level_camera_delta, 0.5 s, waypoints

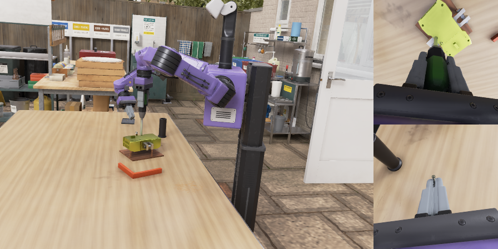R -269 466 1869, 41 67 -61, -83 0 -56, 2. L -177 329 1572, -1 100 0, -32 0 -95, 32. Base. Camera 1320, 2 25 97, 100 -7 0

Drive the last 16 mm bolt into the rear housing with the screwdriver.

R512484416460569488501 L500505500500500499494 B500500500
